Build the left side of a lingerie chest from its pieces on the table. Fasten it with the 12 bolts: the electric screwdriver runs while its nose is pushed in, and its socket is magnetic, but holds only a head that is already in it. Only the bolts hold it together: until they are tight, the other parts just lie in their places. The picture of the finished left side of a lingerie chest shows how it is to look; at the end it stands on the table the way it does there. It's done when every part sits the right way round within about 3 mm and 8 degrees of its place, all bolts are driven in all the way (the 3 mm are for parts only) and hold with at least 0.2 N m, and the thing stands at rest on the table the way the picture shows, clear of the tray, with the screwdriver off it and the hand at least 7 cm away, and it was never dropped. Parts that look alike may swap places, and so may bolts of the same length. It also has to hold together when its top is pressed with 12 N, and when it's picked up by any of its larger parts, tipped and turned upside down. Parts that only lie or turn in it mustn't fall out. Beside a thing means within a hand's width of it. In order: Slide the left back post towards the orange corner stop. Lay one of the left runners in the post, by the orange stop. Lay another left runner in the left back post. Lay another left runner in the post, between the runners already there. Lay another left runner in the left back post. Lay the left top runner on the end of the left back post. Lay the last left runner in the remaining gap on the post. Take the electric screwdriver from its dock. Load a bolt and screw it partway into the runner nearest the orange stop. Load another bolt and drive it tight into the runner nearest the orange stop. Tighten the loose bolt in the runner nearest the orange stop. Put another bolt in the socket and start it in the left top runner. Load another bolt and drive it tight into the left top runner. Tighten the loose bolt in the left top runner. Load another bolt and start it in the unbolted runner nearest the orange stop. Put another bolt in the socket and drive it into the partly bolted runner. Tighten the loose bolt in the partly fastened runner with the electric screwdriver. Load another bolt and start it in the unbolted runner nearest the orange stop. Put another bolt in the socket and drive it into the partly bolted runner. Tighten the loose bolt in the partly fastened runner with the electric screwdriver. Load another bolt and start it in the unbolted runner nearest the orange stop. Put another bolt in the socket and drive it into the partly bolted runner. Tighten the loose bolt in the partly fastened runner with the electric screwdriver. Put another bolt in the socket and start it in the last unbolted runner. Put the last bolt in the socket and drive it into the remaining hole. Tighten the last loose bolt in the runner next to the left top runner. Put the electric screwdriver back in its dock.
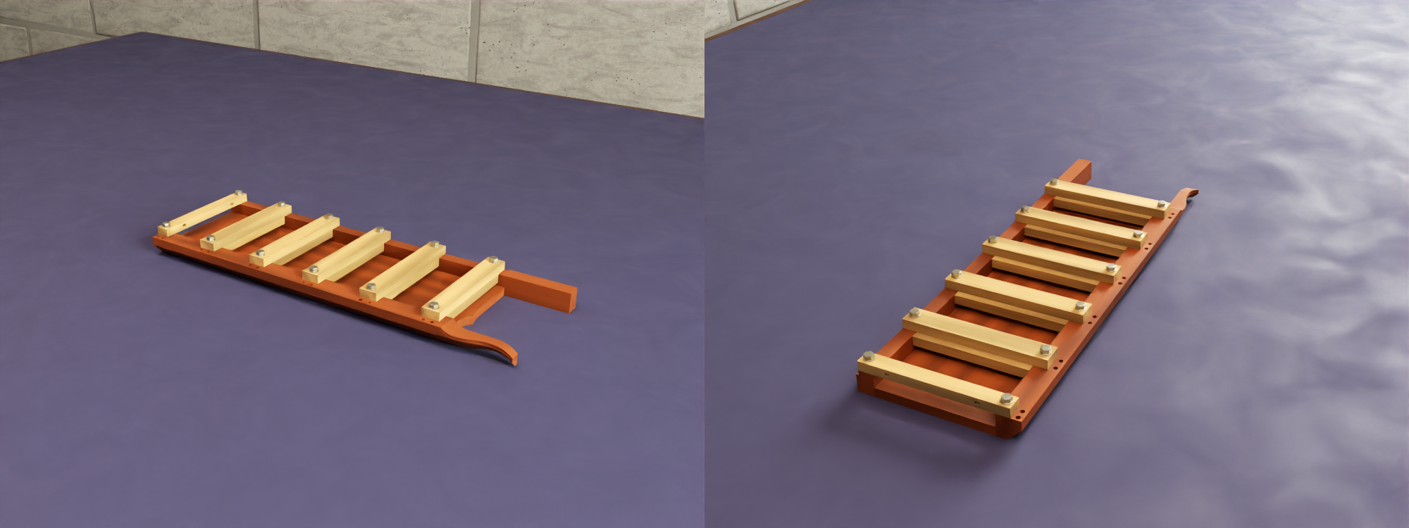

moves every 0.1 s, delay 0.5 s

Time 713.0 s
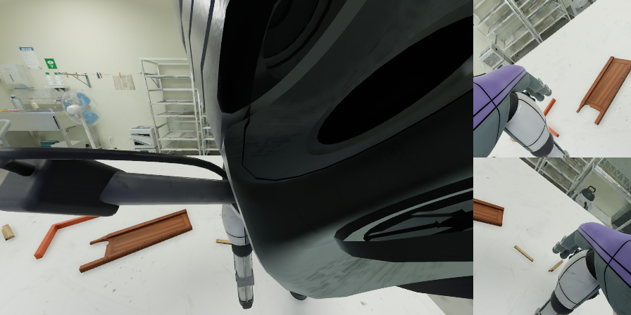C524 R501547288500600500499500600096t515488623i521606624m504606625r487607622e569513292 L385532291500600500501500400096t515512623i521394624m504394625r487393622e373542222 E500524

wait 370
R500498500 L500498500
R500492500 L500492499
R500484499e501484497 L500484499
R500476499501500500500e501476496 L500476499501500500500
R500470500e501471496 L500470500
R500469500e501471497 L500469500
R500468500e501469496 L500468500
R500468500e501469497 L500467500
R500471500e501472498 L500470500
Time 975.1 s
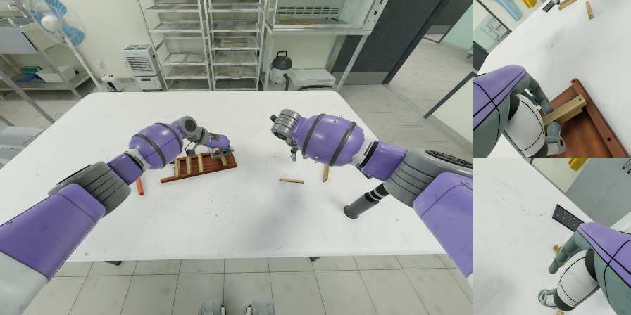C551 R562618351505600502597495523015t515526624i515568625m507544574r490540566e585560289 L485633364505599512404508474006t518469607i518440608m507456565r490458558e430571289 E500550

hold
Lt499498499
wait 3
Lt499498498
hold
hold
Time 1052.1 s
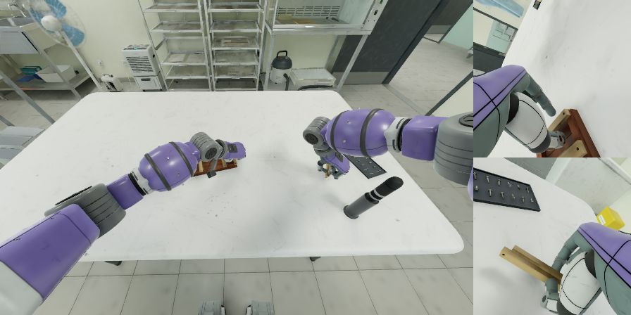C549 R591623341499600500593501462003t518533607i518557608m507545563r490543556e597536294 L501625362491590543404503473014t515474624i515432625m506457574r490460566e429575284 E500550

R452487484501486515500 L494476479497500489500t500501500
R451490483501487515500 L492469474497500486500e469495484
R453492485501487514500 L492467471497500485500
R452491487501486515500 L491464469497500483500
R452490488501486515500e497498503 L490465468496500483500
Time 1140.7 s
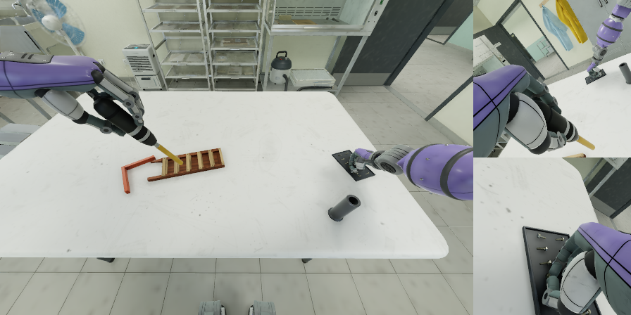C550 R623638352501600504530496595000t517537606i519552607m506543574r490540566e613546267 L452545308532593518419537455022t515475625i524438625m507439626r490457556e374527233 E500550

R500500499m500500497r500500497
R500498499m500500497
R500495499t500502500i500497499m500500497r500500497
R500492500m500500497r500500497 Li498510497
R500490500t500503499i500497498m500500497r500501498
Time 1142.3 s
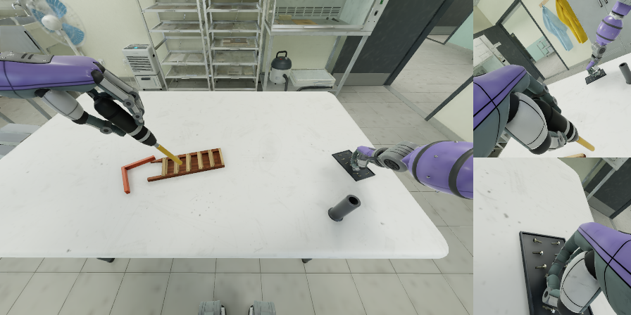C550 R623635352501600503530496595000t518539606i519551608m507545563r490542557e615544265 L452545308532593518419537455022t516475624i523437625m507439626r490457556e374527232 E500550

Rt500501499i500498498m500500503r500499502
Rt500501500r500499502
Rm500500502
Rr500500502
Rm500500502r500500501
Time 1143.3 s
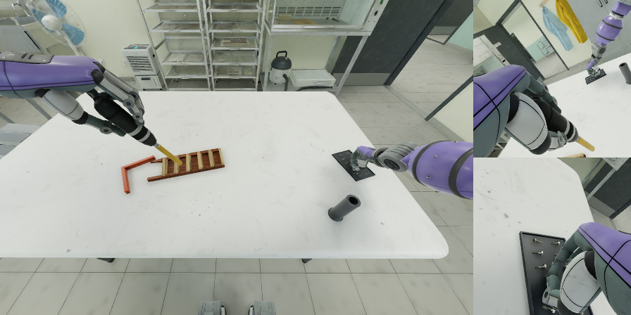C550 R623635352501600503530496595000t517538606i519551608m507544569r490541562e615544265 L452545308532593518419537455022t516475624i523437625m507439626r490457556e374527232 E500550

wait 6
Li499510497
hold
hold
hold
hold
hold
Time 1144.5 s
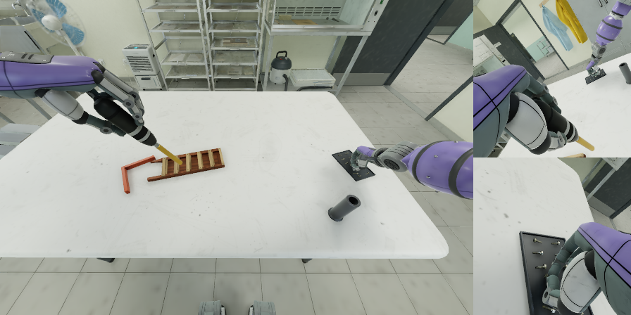C550 R623635352501600503530496595000t517538606i519551608m507544570r490541562e615544265 L452545308532593518419537455022t515475625i523437625m507439626r490457556e374527232 E500550

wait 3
R500499499
R498492499501499501500 Lm499512495
R495482499502499503500
R485476496503497507500
R472475492504496511500 Lt502478494
R460479489505495513500e511489481
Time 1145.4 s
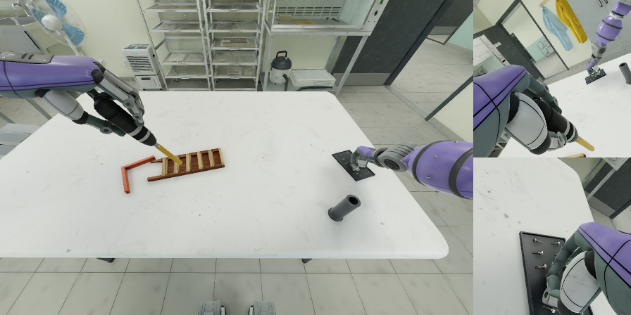C550 R623635352501600503530496595000t517538606i519551608m507544570r490541562e615544265 L452545308532593518419537455022t515475625i524438625m507439626r490457556e374527232 E500550

R453484488505495513500
R448489487505495514500
R448492488505496514500
R449494489504496513500
R448493489504496513500
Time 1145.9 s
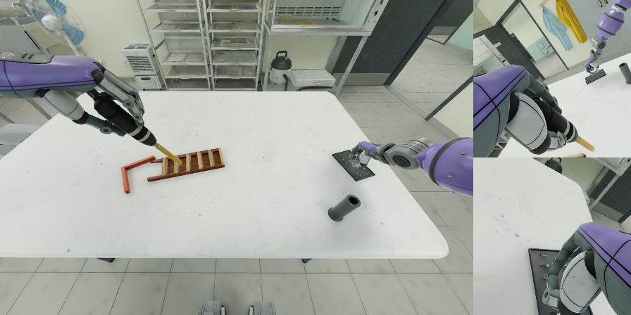C550 R612624349488599509525494597000t517538606i519551608m507544570r490541562e620539257 L452545308532593518419537455022t515475625i524438625m506439626r490457556e374527232 E500550

R451495490504496513500
R450497489504496514500
R450497490504497514500
R449496490503497514500
R450496490503497514500
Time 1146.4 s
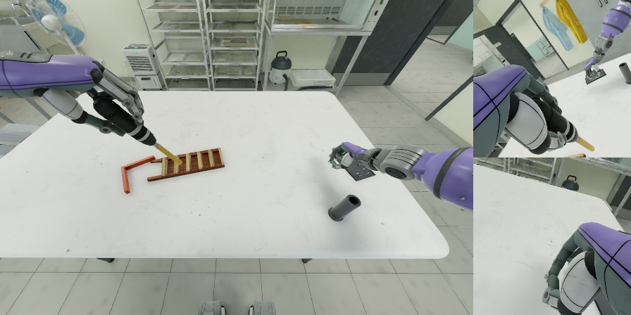C550 R585621342465592516520491598000t517538606i519551608m507544570r490541562e622543249 L452547307532593517419537455022t515475625i524438625m506439626r490457556e374529232 E500550

R449496490504497514500
R448497489504497514500e490528499
R446497488504497514500 Lt503478494
R445497488504497514500
R447499489503498514500
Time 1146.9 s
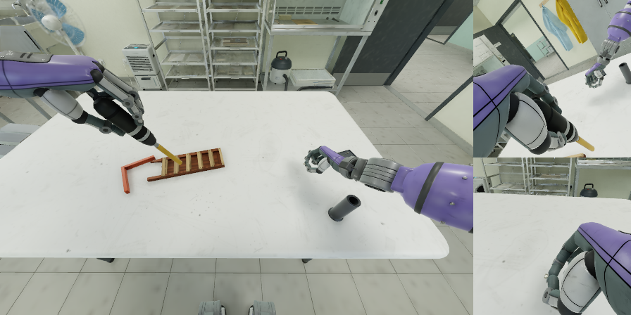C550 R558618337443580519517489598000t517538606i519551608m507544570r490541562e621551248 L452547307532593517419537455022t515475625i524438625m506439626r490457556e374529232 E500550

R446496489504498515500
R447495489504498515500 Lm499511495
R448496487503498515500 Lt501477494
R449496487503498514500e466540489
R449498488504498514500
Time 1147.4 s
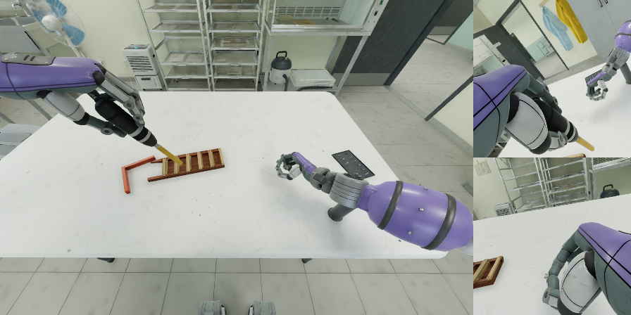C550 R529614333424562519514487598000t517538606i519551608m507544570r490541562e613567249 L452545308532593518419537455022t516476625i524438625m506439626r490457556e374527232 E500550

R450497489504499514500 Lt501478493i498510496
R450498489503499514500
R452497490503499513500
R456496491503499511500
R463495493502499509500
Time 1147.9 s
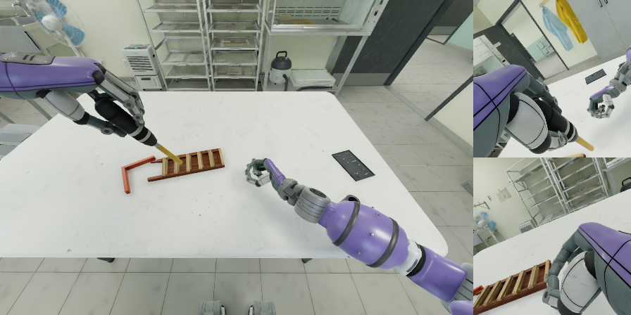C550 R502611327410540519514484598000t517538606i519551608m507544570r490541562e597589244 L452545308532593518419537455022t516475625i524437625m505439626r490457556e374527232 E500550

R472496494502500507500
R479498495501500505500
R488500496 Lt500478494
hold
R500500500
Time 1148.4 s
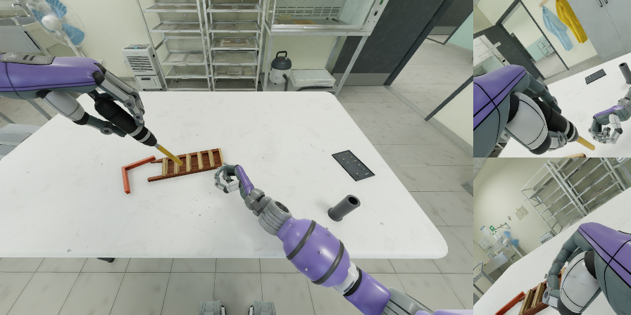C550 R480609322404520519516483597000t517538606i519551608m507544570r490541562e576602237 L452545308532593518419537455022t516475624i524437625m505439626r490457556e374527232 E500550

hold
hold
hold
hold
hold
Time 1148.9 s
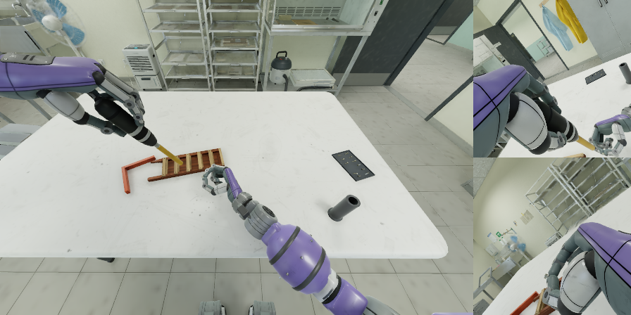C550 R473608321403514519517482597000t517538606i519551608m507544570r490541562e566605234 L452545308532593518419537455022t515475624i524438625m505439626r490457556e374527232 E500550

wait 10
Li499509497
hold
hold
hold
hold
hold
hold
hold
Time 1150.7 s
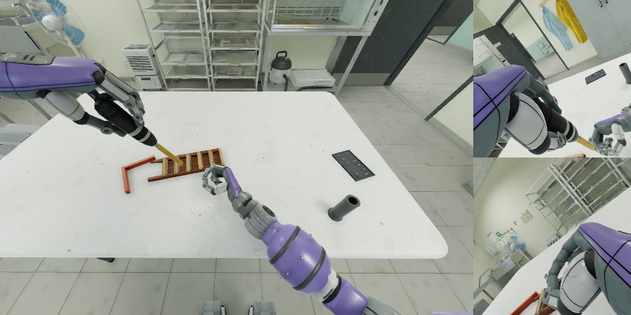C550 R473608321403514519517482597000t517538606i519551608m507544570r490541562e566605234 L452545308532593518419537455022t515475625i524438625m505439626r490457556e374527232 E500550

hold
Lt502478493
R500500499500499499500 L503507501
R499501499499498496500 L507518503
R499502499499496492500 L510527505t502478494m500511494
R499502499498494490500e528486533 L511529506
R500503498497493488500 L511529506
R500503497497493487500 L511529505
R499503497497493487500 L509525504501500500500
R499502498497494488500 L507519502
R499500499498494489500e513476534 L504511500
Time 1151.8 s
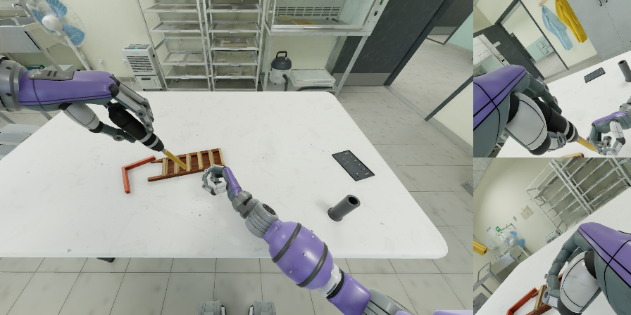C550 R472609320404522515511482598000t517538606i519551608m507544570r490541562e573602241 L455553310532593517419537455022t515475624i524438625m505439626r490457556e374531235 E500550

R499500499498495491500
R499496498499497494500 L500500500
R498493498499498496500
R498493499i500499500
R498496499t500502499
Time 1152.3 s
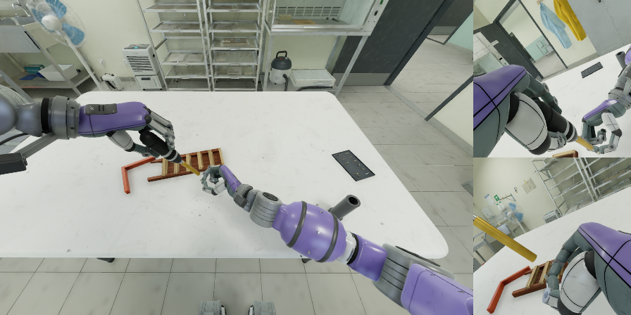C550 R472611318409541504498486599000t517538607i519551607m507544570r490541562e582593257 L459565312532593518419537455022t515476624i524438625m505439625r490457556e375537238 E500550

hold
Li498510497
hold
hold
hold
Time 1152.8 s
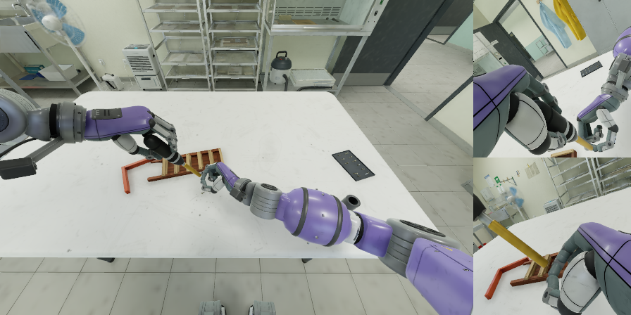C550 R471609317413550498492489599000t517538606i520550607m507544570r490541562e585586266 L460566312532593518419537455022t515476624i524438625m505439625r490457556e375537239 E500550

hold
hold
hold
hold
hold
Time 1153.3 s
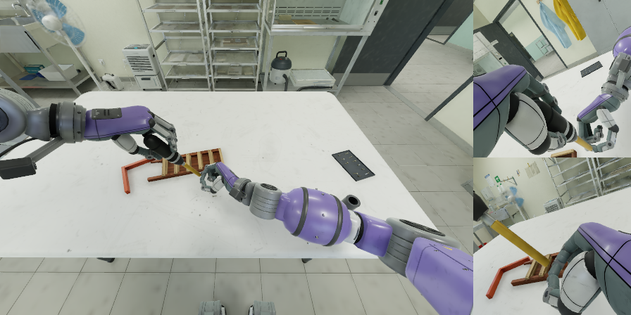C550 R471609317413550498492489599000t517539606i519550607m507544570r490541562e585586266 L460566312532593518419537455022t515476624i524438625m505439625r490457556e375537239 E500550

Lm501511496
hold
hold
Lm499511495
hold
Lt503477494
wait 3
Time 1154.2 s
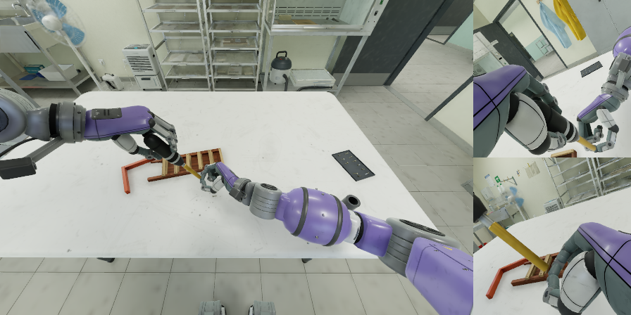C550 R471609317413550498492489599000t517539606i519550607m507544570r490541562e585586266 L460566312532593518419537455022t515476624i524438625m507439626r490457556e375537239 E500550

hold
hold
hold
hold
hold
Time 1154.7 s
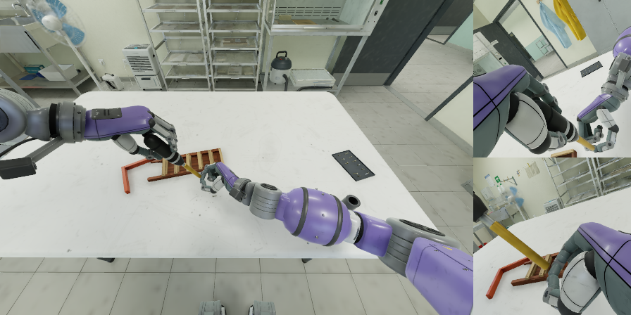C550 R471609317413550498492489599000t517539606i519550607m507544570r490541562e585586266 L460566312532593518419537455022t516475625i524438625m506439626r490457556e375537239 E500550

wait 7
Lt501478493
hold
hold
hold
Lt502478494
hold
hold
hold
hold
hold
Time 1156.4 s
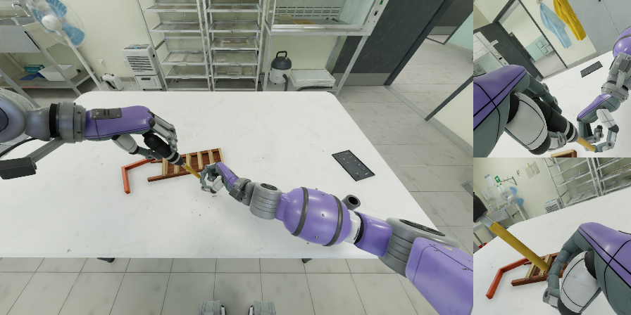C550 R471609317413550498492489599000t517539606i519550607m507544570r490541562e585586266 L460566312532593518419537455022t515475624i524438625m506439626r490457556e375537239 E500550

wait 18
Lt503478494
hold
hold
hold
Lt501478494
hold
hold
hold
hold
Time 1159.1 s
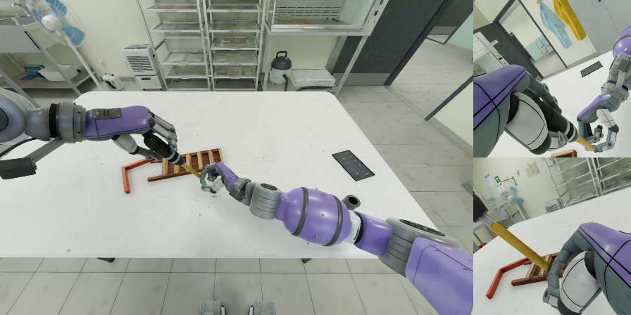C550 R471609317413550498492489599000t517539606i519550607m507544570r490541562e585586266 L460566312532593518419537455022t516476625i524438625m506439626r490457556e375537239 E500550

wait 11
R501499500
R506496501t500499500i499502500m500500501r500500501
R512493502t500501500i499503500m500500502r500499503e512489503
R519491502500500497500t500495501i499510501m500499503r500499504
R523490502500501495500t500489501i498514500m500500503
R532491506499502491500t500486500i498516500
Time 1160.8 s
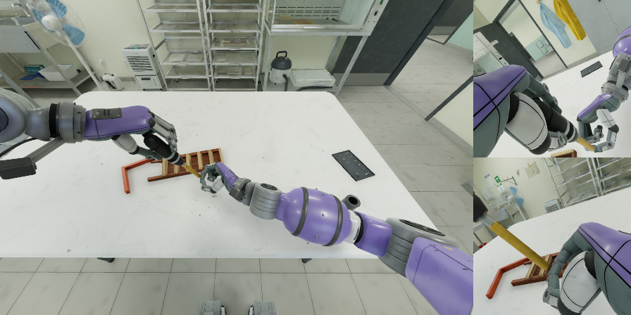C550 R471609317413550498492489599000t517539606i519550607m507544570r490541562e585586266 L460566312532593518419537455022t516476625i524438625m506439626r490457556e375537239 E500550

R540492511499502487500
R547494515499502486500t499494500
R549497517499502486500e528459504
R550501518499502487500t500499500
R549504518499502488500
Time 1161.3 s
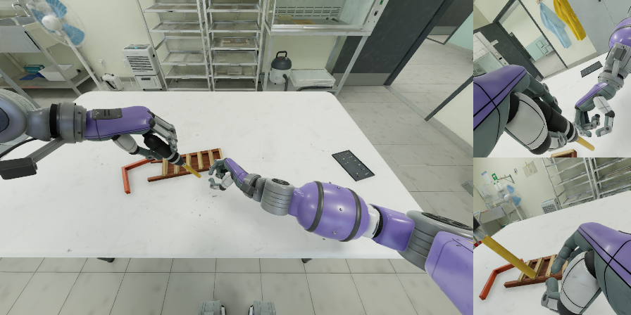C550 R482605319417556500493490599009t517530607i518564607m507544574r490540566e594578267 L460567312532593518419537455022t516476625i524438625m506439626r490457556e375537239 E500550

R549505517499502488500
R547502515499502488500e517470494
R548501514499501489500
R549503515499501490500
R549505515499502490500
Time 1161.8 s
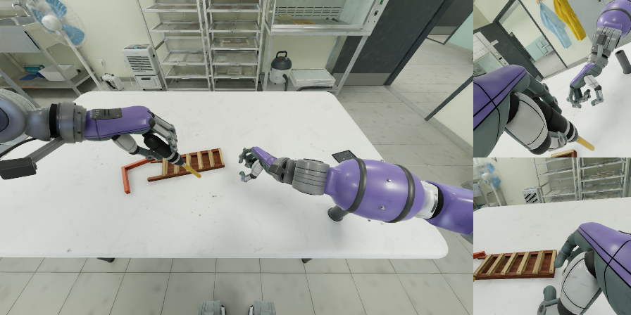C550 R505605327431572502495492600018t517524607i517570607m507544574r490540566e605562269 L460566312532593518419537455022t516476625i524438625m506439626r490457556e375537239 E500550

R547506516499502490500
R547507517500502490500
R548508518500502490500e505485497
R548506517499502490500
R548503518499501491500
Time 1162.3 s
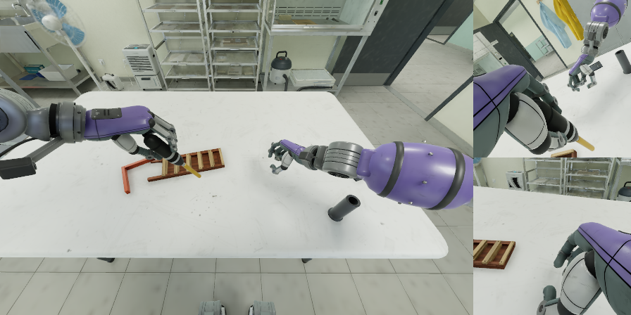C550 R533607335447585503497495600018t517524606i517570607m507544574r490540566e615546263 L460566312532593518419537455022t516476625i524438625m506439626r490457556e375537239 E500550

R548504518500501491500
R548507517500502491500
R548509518500502491500
R551510520500502491500 Lt501478494
R549510519500501491500
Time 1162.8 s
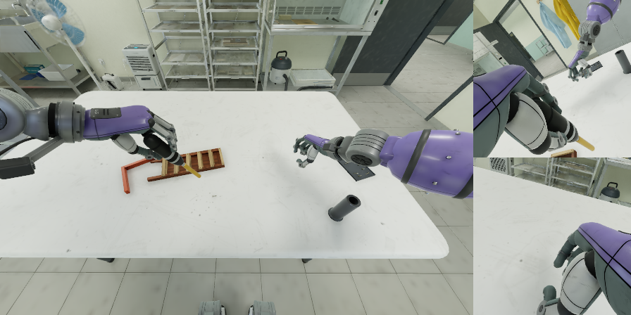C550 R559612343463593503499496600018t517524606i517570607m507544574r490540566e618541260 L460568311532593518419537455022t516476625i524438625m506439626r490457556e375540238 E500550

R549511517500501491500e494499510
R549513516500502491500
R548513516500502491500
R547518515499502491500
R545518516500502491500
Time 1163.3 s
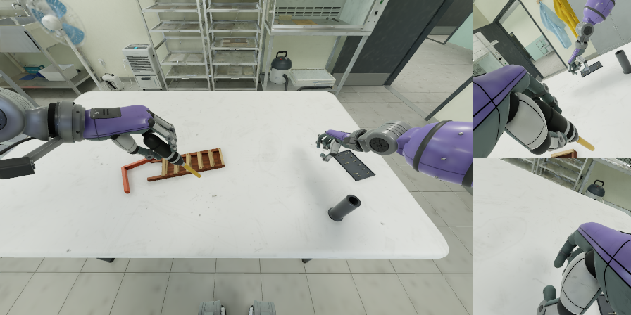C550 R581614353476597504501496600018t517524606i517570607m507544574r490540566e617538262 L460566312532593518419537455022t515476625i524438625m506439626r490457556e375537238 E500550

R538520513500502492500
R529520511500501493500
R517520507500501494500
R509519503501501495500
R503512500
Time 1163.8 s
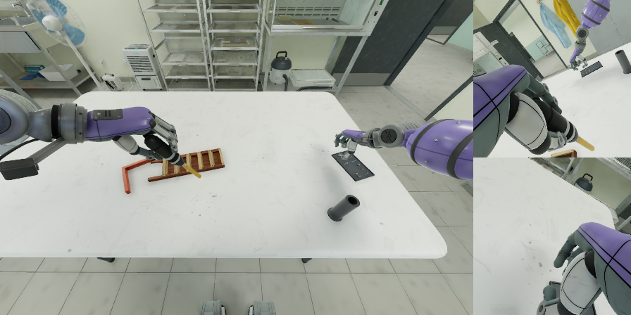C550 R609623362492600503504497600018t517524606i517570607m507544574r490540566e612544270 L460567312532593518419537455022t515476625i524438625m506439626r490457556e375538239 E500550

hold
hold
hold
hold
hold
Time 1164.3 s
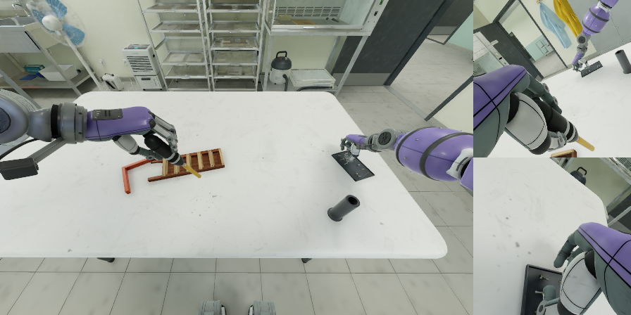C550 R618632365500600503505497600018t517524606i517570607m507544574r490540566e606550274 L460567312532593518419537455022t515476624i524438625m506439626r490457556e375537239 E500550

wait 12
Lm500512495
R500502500
R500507500
R500510499499500500500 Lm499512494
R499511499499500501500
R500508500
R500507500
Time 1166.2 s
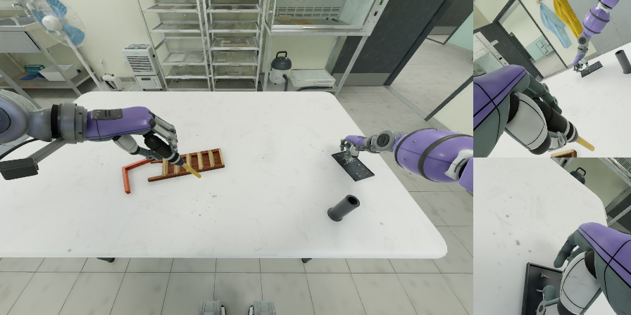C550 R618633365501600504505496600018t517524606i517570607m507544574r490540566e606551274 L460567312532593518419537455022t515476625i524438625m506439626r490457556e375538239 E500550

R500505500
R499505500
R499505500
R499505500
R499505499i500501501
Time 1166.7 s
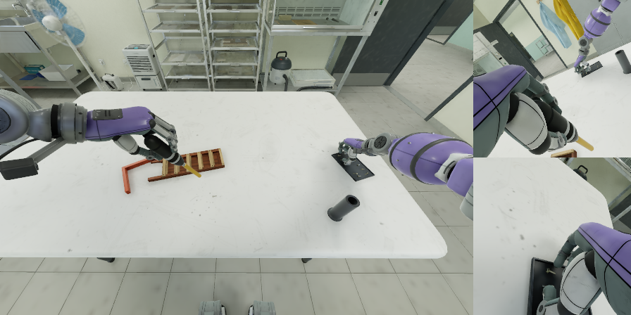C550 R618637365500600503505497600018t517524606i517570607m507544574r490540566e603555276 L460567312532593518419537455022t515476625i524438625m506439625r490457556e375538239 E500550

Lt502477494
Ri500502503
hold
Ri499502503
Ri499503503
